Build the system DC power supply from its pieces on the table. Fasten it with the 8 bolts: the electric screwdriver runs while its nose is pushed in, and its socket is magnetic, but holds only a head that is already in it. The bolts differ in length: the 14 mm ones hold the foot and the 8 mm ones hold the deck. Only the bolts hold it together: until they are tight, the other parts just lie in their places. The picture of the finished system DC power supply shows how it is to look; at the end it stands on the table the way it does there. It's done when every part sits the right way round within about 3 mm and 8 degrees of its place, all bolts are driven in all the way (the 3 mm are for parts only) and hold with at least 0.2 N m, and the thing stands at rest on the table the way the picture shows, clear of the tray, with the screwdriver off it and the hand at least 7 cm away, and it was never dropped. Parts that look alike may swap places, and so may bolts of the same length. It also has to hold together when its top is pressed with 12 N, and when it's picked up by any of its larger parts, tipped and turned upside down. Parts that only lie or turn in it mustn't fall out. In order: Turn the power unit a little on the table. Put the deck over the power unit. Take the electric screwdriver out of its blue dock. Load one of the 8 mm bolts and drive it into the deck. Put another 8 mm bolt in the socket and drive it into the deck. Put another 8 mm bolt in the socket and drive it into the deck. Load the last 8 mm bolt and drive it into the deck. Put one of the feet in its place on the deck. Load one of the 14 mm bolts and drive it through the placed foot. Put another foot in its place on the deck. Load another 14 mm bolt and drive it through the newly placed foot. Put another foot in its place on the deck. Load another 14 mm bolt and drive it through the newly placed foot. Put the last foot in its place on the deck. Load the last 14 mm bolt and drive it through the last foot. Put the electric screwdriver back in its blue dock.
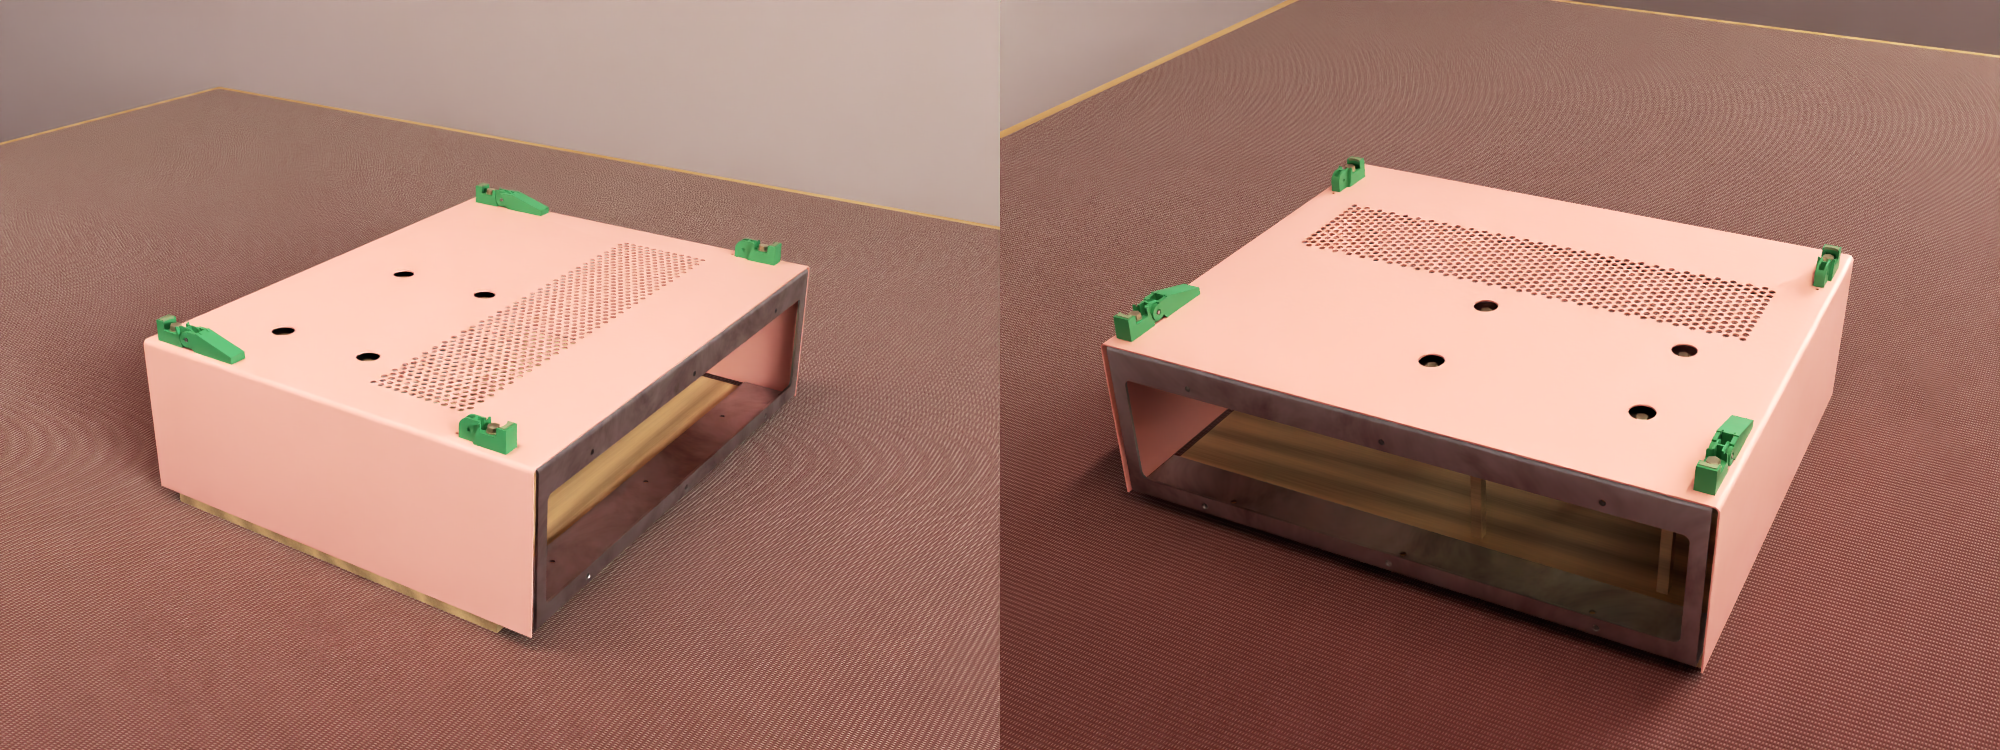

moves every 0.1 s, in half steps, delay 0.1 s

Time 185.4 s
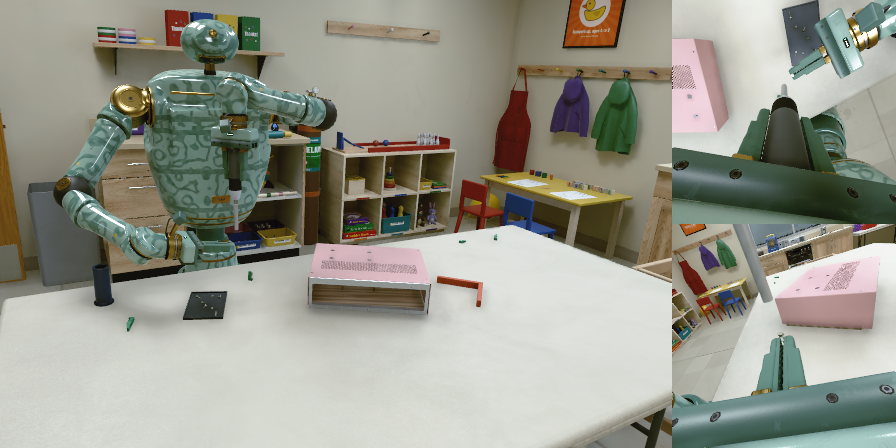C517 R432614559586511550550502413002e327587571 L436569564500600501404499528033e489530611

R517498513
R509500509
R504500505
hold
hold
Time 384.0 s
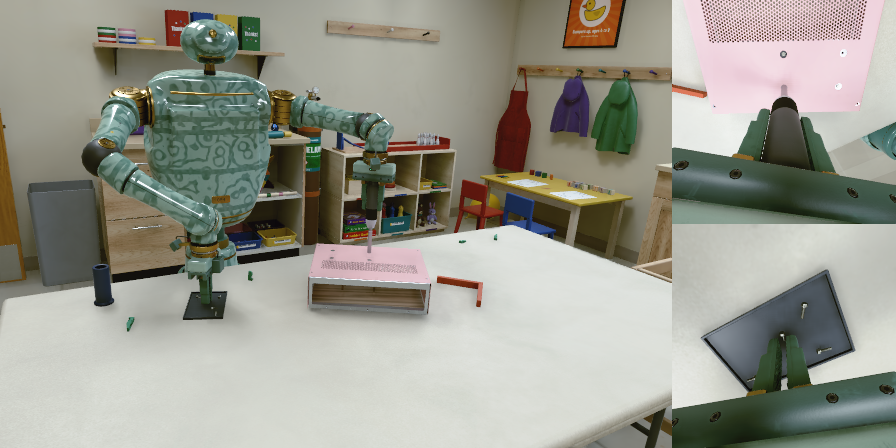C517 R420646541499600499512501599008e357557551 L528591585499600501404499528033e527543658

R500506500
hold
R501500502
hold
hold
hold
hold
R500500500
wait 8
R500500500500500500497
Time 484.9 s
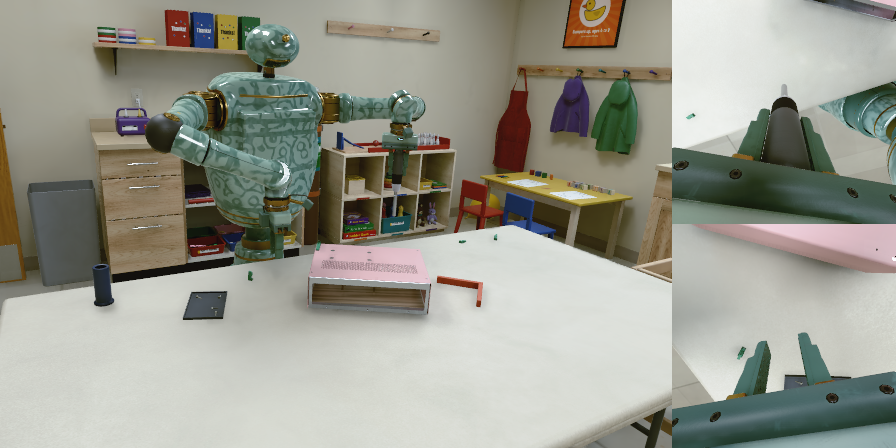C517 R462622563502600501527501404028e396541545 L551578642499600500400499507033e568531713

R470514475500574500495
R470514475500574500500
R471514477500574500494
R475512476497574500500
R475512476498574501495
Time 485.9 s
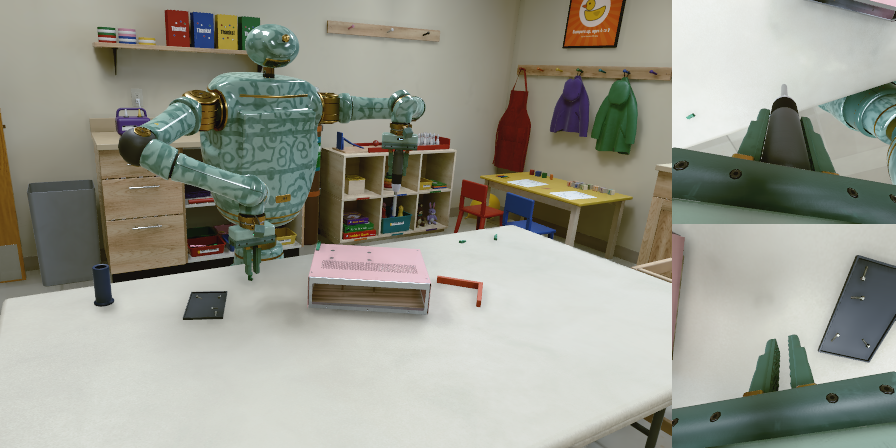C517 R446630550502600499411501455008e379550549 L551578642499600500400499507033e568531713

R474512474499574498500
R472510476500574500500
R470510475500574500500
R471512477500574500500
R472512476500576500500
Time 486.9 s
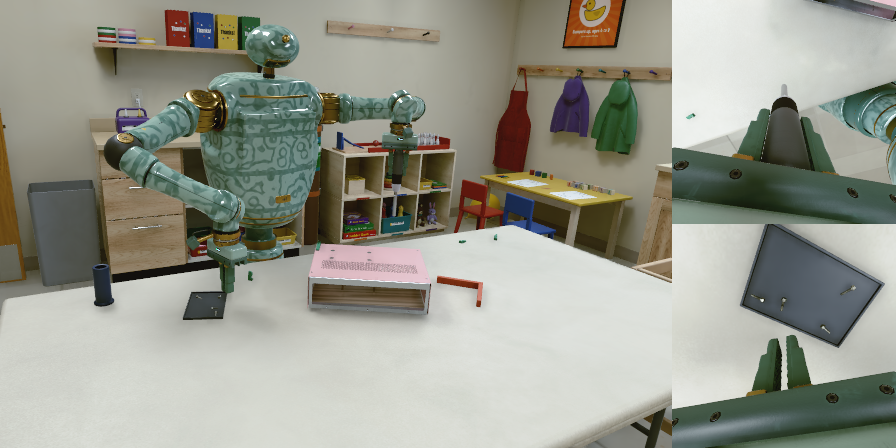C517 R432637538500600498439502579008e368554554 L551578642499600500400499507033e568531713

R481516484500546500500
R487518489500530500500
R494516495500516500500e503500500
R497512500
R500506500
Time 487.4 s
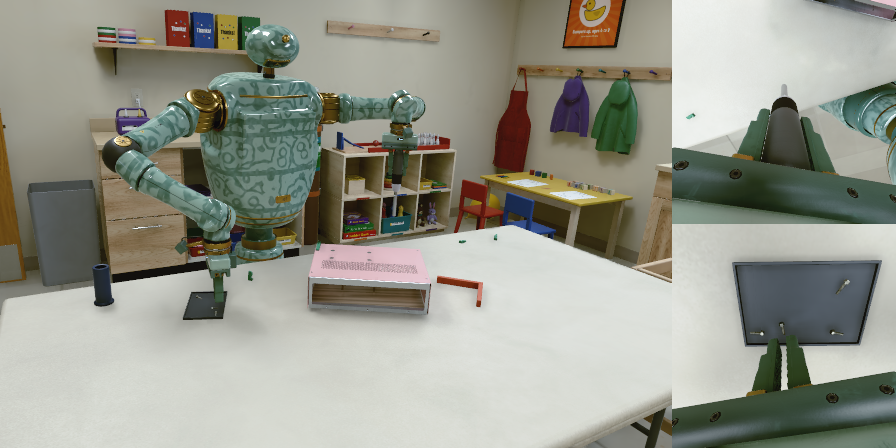C517 R429641535499600498467501594008e368555555 L551577642499600500400499507033e568531713

hold
hold
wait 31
R498502501
R497508502
R494512502
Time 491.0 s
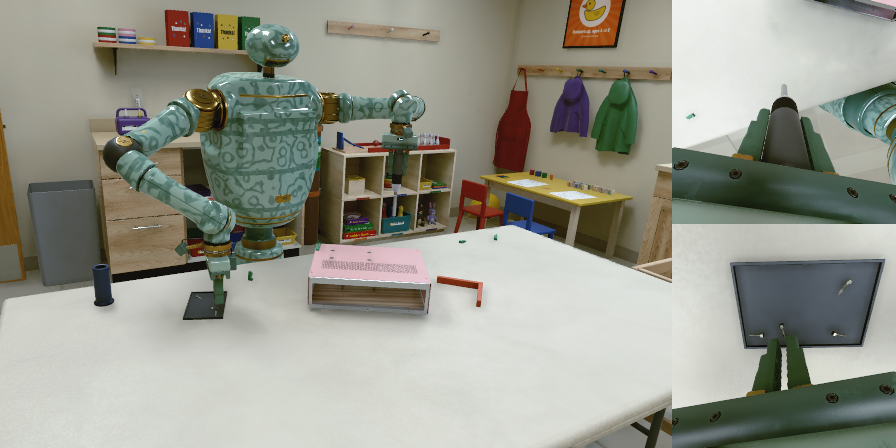C517 R429642535499600498466501594008e368556555 L551578642499600500400499507033e568531713

R493514500499502498500
R496514501
R497514500
R500510500
R500506500
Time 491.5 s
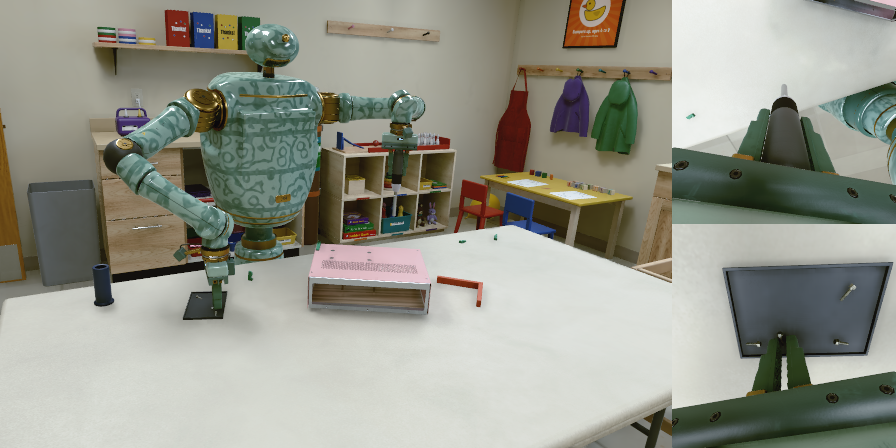C517 R428646535500600498467502594008e368557555 L551578642499600500400499507033e568531713

hold
R498502501
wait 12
R498502501500500500497
hold
hold
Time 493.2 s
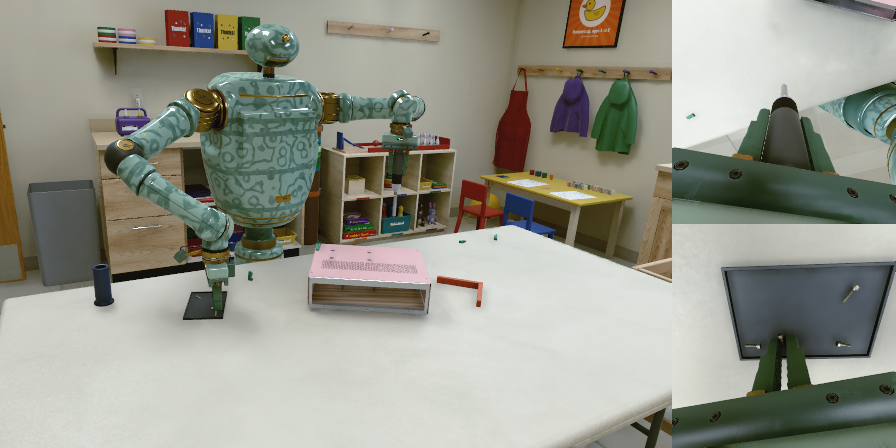C517 R428647535500600498467502594002e368557555 L551578642499600500400499507033e568531713

hold
hold
hold
R500502500500500500496
hold
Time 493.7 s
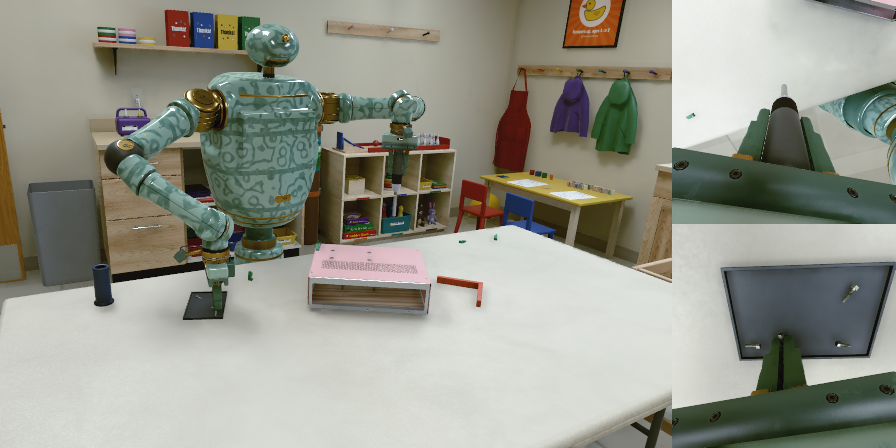C517 R428647535500600498467502595002e369557555 L551578642499600500400499507033e568531713

hold
R500502500500500500509
hold
hold
hold
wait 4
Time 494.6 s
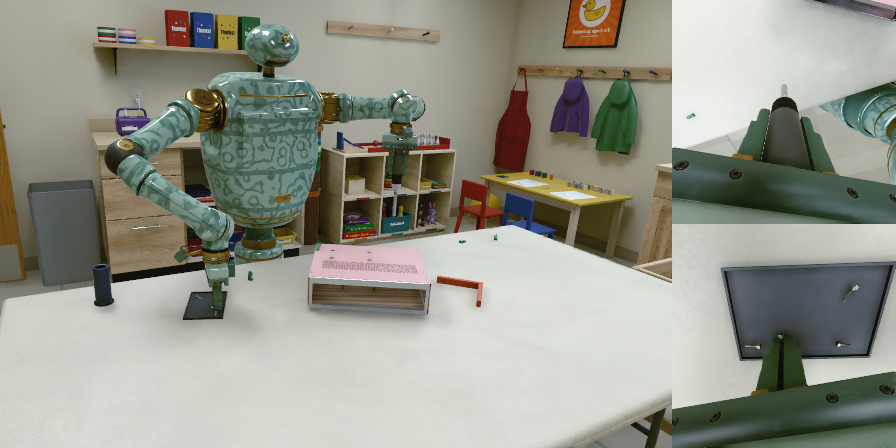C517 R428647535499600498467502595003e369557555 L551578642499600500400499507033e568531713

hold
R498502501500498500505
hold
hold
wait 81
R500498500 L495496496
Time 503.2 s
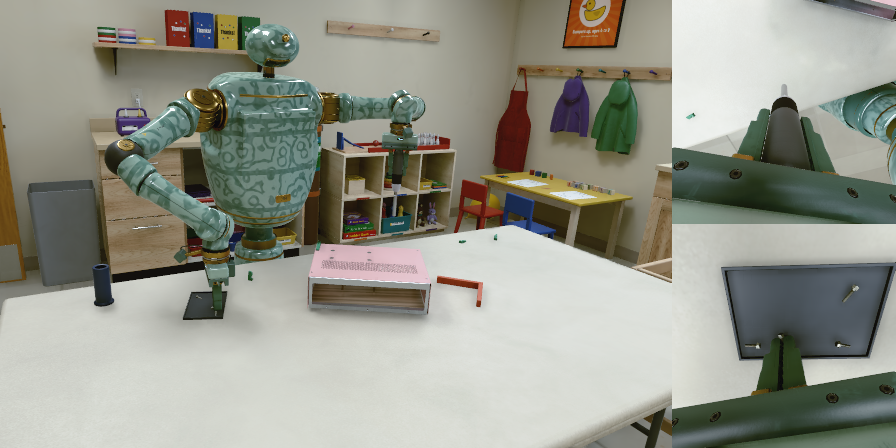C517 R428647535499600498467502594002e369557555 L551578642499600500400499507033e568531713

R500494500 L489494488
R501484502500498497500 L474490472
R505476504502492496500 L459486451
R513472508505480494500 L445482434
R523470515509464489500 L434482427
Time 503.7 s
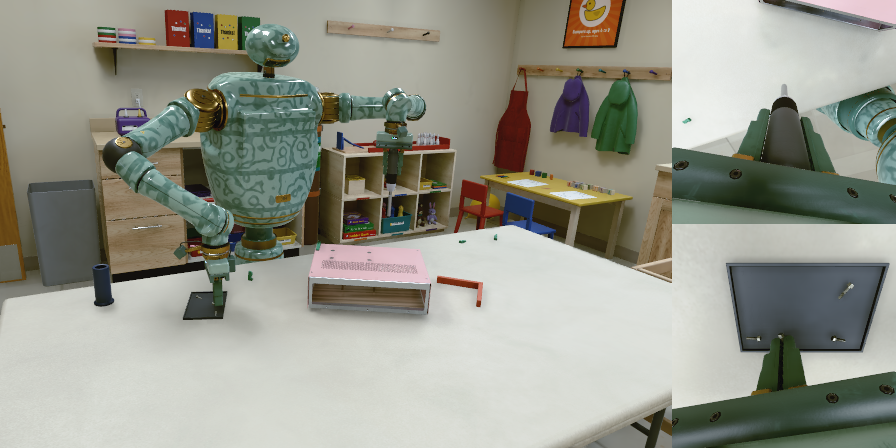C517 R429642536502600500460501592002e367555555 L543575632499600501400499507033e569528700

R532472521510452480500 L429480426
R540476528511444475500 L429476426
R542478531510438473500 L430474425
R542478531509436471500 L434474422
R541478532506436468500 L435478421e462484407
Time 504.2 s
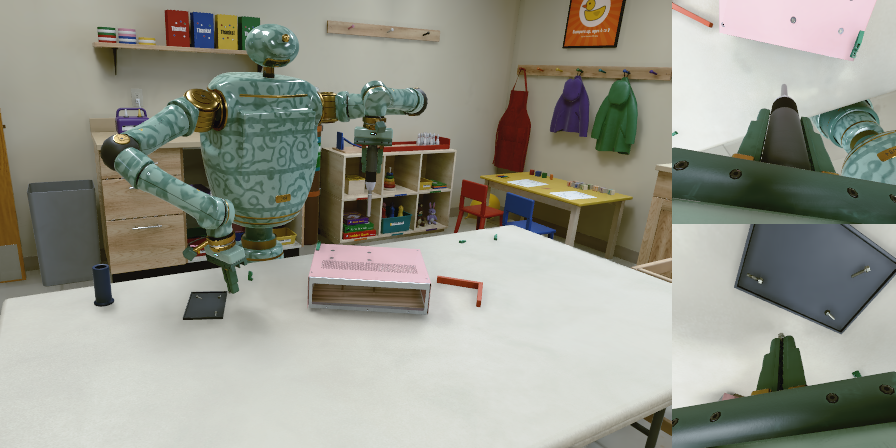C517 R439636542520597514420507560002e367554555 L525570612499600501400499507033e563521674

R541476532504438465500 L432480423
R542474531500440463500 L430480425
R542476531499442461500e507500500 L428480421
R542478531498442460500 L430482425
R542476531494442458500 L436486433500500500500
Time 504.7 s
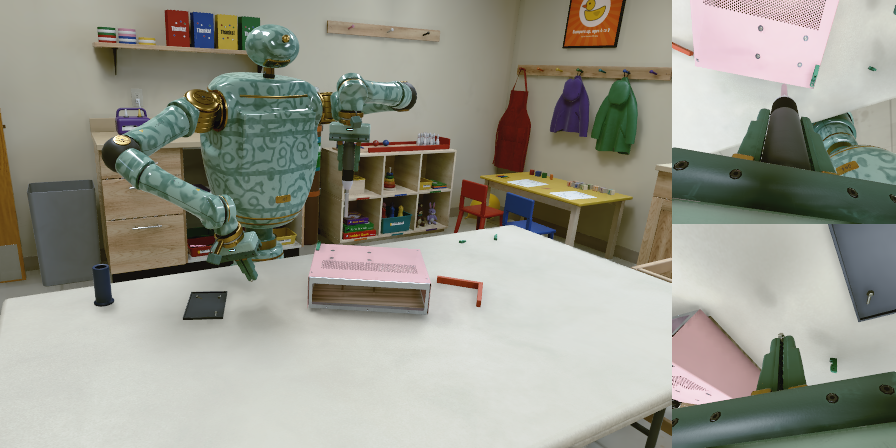C517 R450630550538587531408537510002e368555554 L506566592499600501400499507033e548517651

R542478531493444456500 L450488448
R542476531490448453500 L467490465e465504466
R541476532489450451500 L483492480
R540474531486452451500 L494496492
R540472528484454447500 L499494498
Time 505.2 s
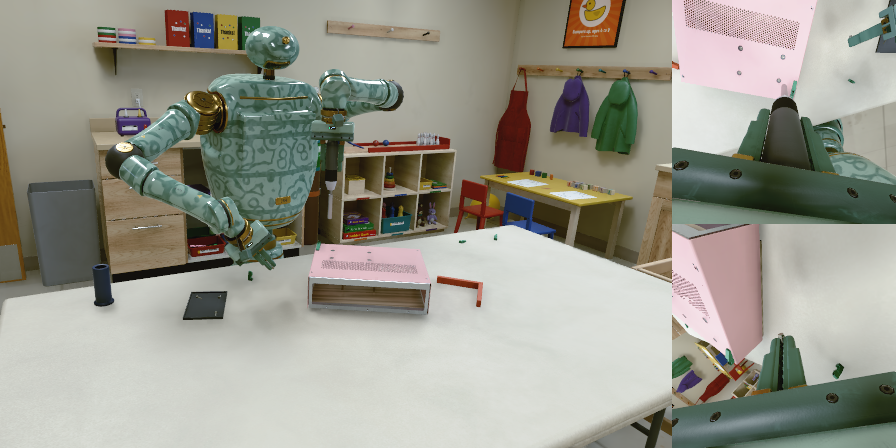C517 R462625557554571545437570466002e370560555 L498564583499600501400499507033e539516642

R541474529483456446500
R540474528480458445500e516520508
R542472527479462444500
R543470528478464442500
R541470529478468442500
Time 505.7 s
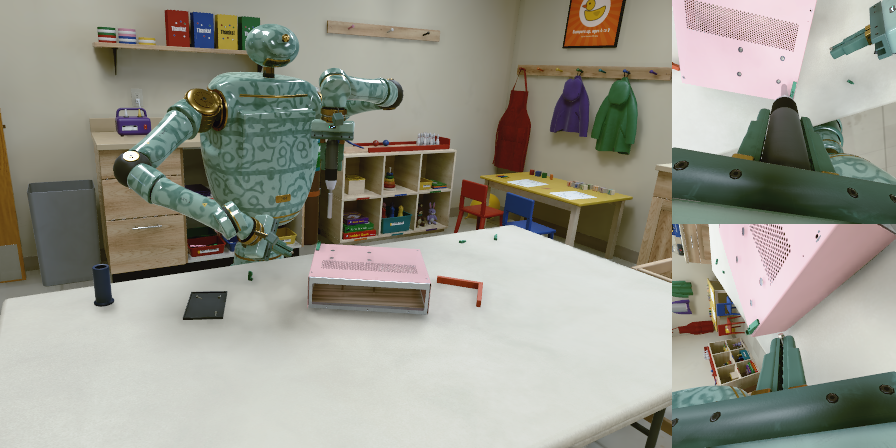C517 R473618564565550557494578438002e374566557 L498564583499600501400499507033e539516642

R542468527476470440500
R540470525475474439500
R539472526474476437500
R538472529473480438500
R538474529471484437500
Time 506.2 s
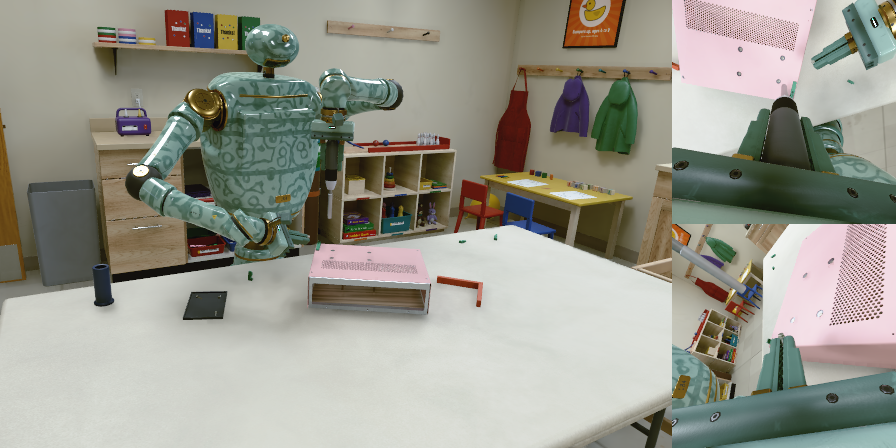C517 R485610570572526564548549427002e380576561 L498564583499600501400499507033e539516642

R538480529471486437500
R537490530473488443500
R537500530478492452500
R534506527484496465500
R530504525492498479500
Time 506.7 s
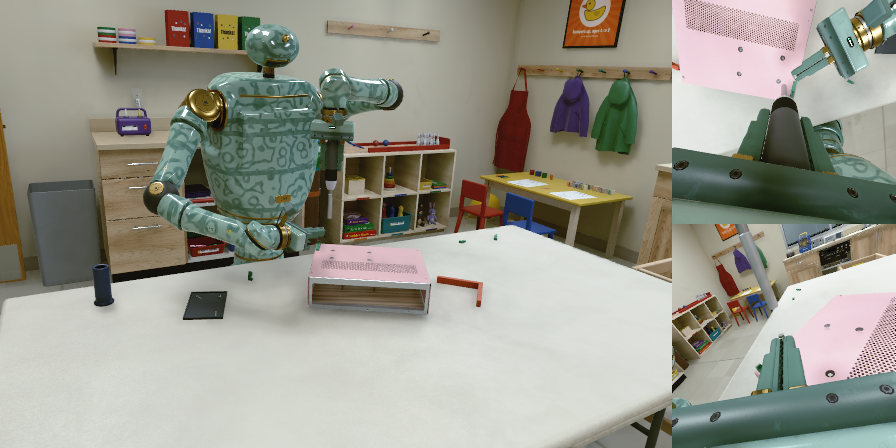C517 R495608578573506568568505427002e388586567 L498564583499600501400499507033e539516642

R521500519495500489500
R512500513
R506500508
hold
hold
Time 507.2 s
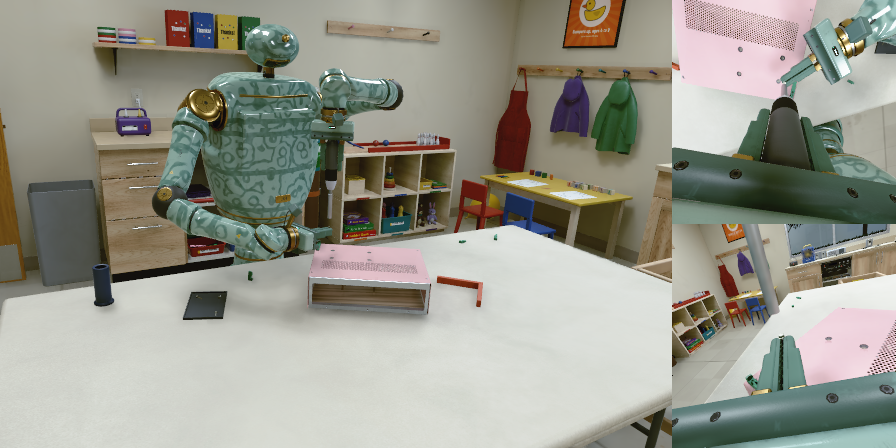C517 R498608581573504568568500427002e391588569 L498564583499600501400499507033e539516642

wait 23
L498502501
L498510501
L498516501
L500520500
L502518499
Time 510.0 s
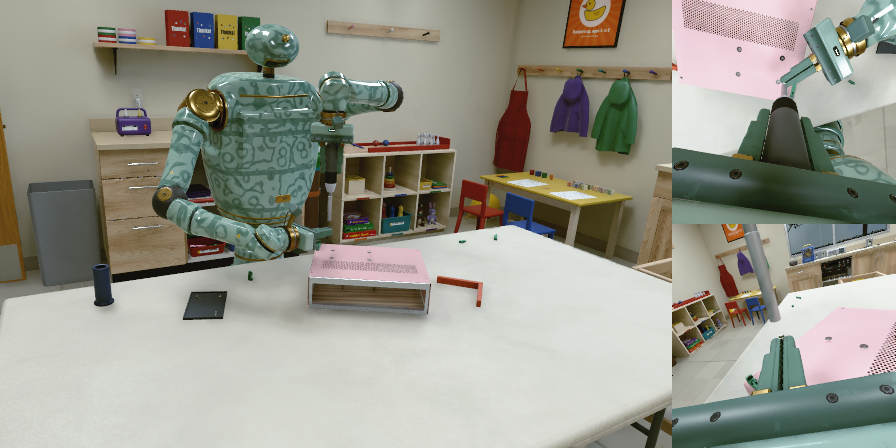C517 R498608581573504568568500427002e391588569 L498567583499600501400499507033e539518642

L501514502
L500508503
L498504501
hold
hold
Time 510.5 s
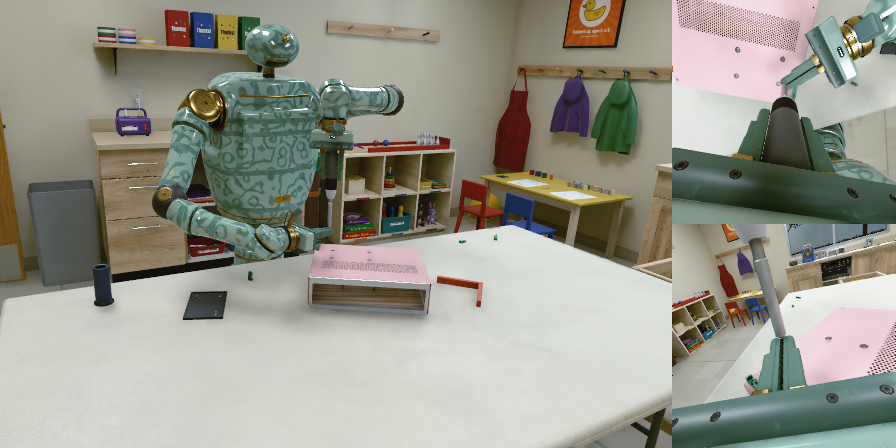C517 R498609581573504568568500427002e391588569 L498571583499600501400499507033e540520642

hold
hold
hold
L498498501
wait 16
L498502501
L498506501
L500508500
L500510500
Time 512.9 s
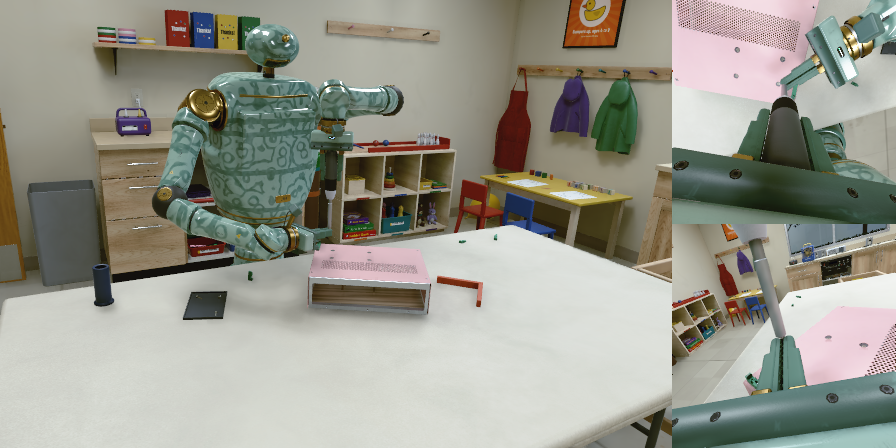C517 R498609581573505568568500427002e391588569 L498571582499600501400499507033e540521642

hold
L500504500
L498500501
L498498501
L498496501
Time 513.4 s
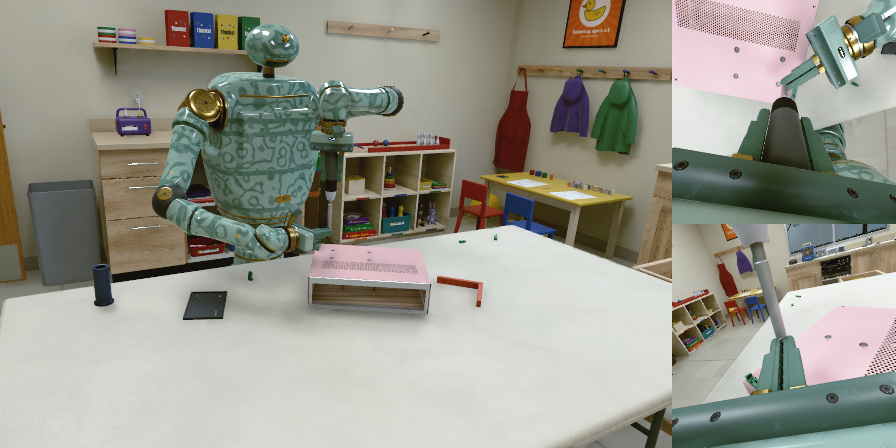C517 R498609581573505568568500427002e391588569 L498571582499600502400499507033e540521641

L498494501
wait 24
R501498502500500500509
hold
hold
R498498501500500500509
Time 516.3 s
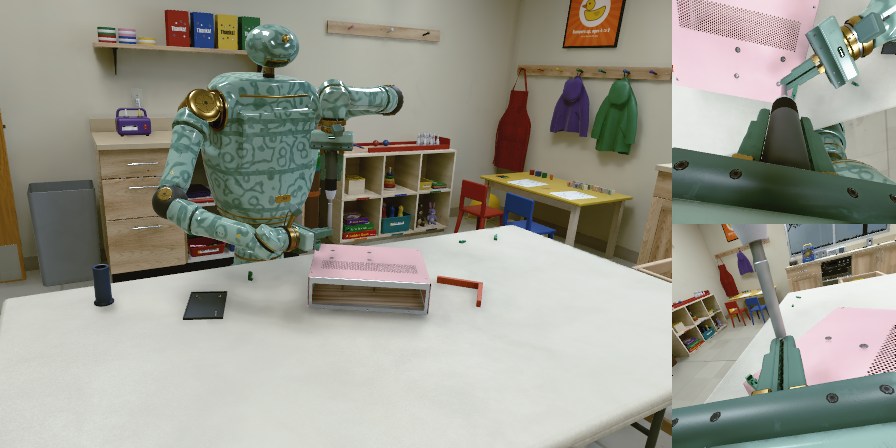C517 R498608581573504568568500427003e391588569 L498571582499600502400499507033e539520642

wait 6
R501498502502500499509
hold
R501498502500500500500
L498496501
R498498501 L498492501
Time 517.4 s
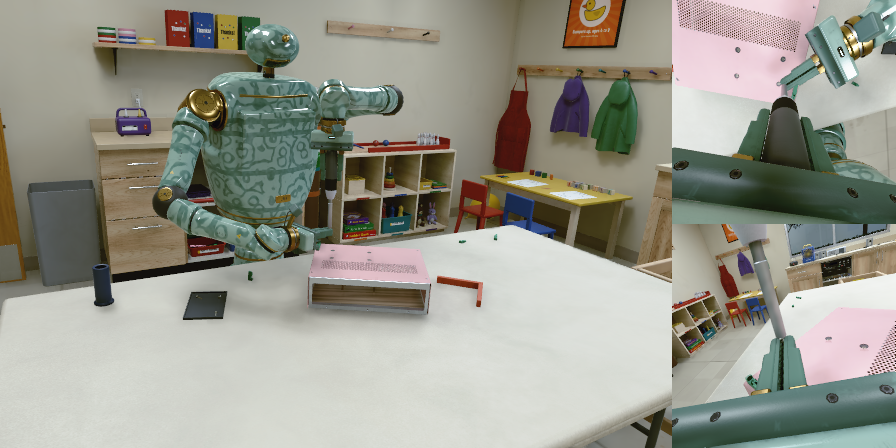C517 R498608581573504568568500427003e391588569 L498571582499600502400499507033e539520642

R498498501 L498490501
L498488501
L498488501
L501488502
L501488502
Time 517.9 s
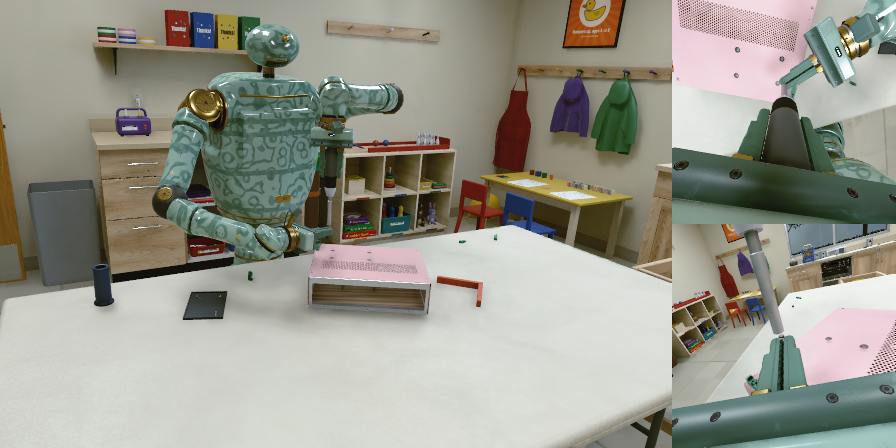C517 R498608581573504568568500427003e391588569 L498569583499600501400499507033e539519642

L500488500
L498488501
L500488503
L500490503
hold
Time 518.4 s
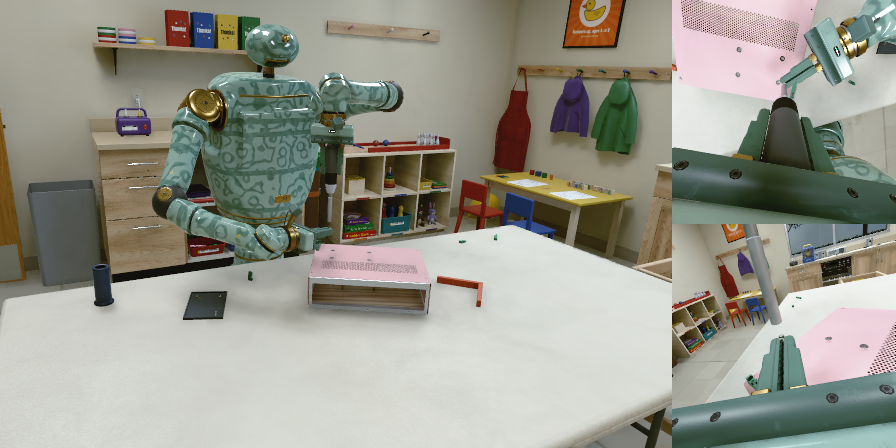C517 R498608581573504568568500427003e391588569 L498566583499600501400499507033e539517642

hold
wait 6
R500500500500500500505
hold
hold
R500498503
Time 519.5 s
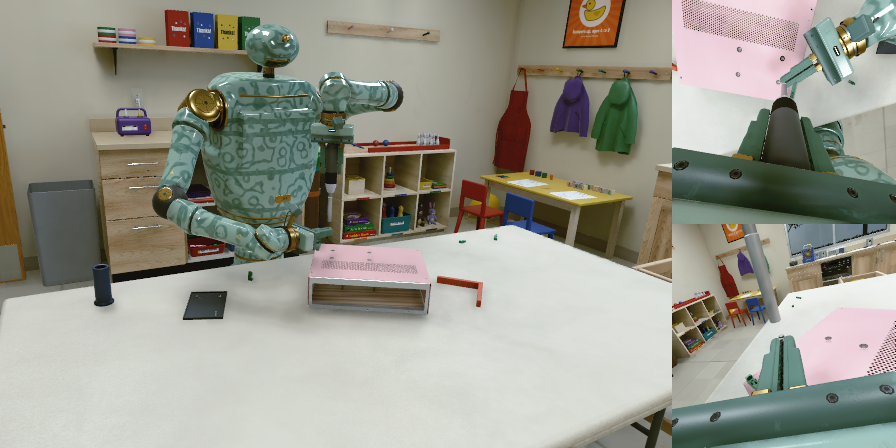C517 R498608581573504568568500427002e391588569 L498566583499600501400499507033e539517642

hold
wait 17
L500496500
R498498501500500497500 L500494500
R498494501502500496500 L498492501
R500494500503500498500 L497490502
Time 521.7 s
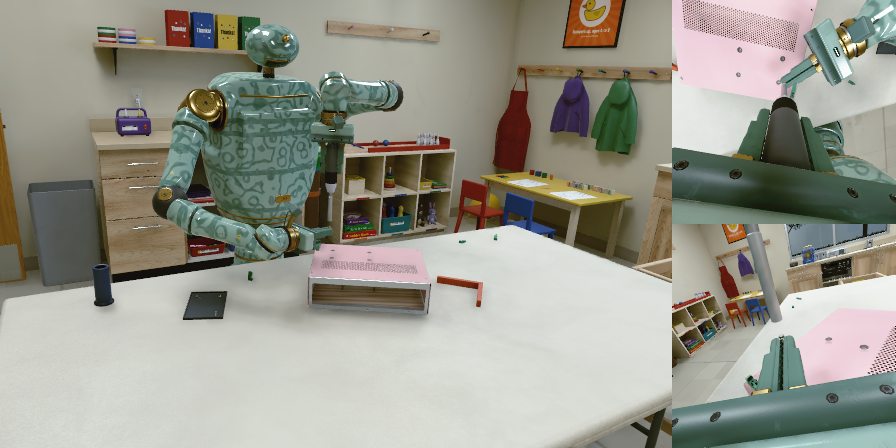C517 R498608581573503568568500427002e391589569 L498566582499600501400499507033e539517642

R500494500503500498500 L497488502
R500494503504500495500 L497488502
R500494503 L498490501
R498496501 L498492501497500500500
hold
